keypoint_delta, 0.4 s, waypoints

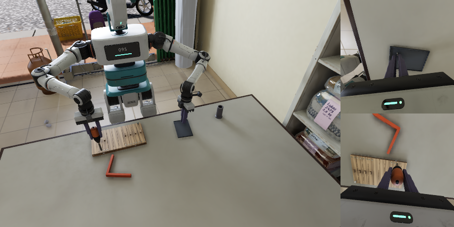R -409 852 793, 0 100 0, -96 0 -29, 37. L 70 974 1030, -8 100 -4, 44 0 -90, 8. Base. Camera 1761, -1 66 75, 100 2 0

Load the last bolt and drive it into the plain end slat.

R500499500491500497510500503 L501511500505500495497500501
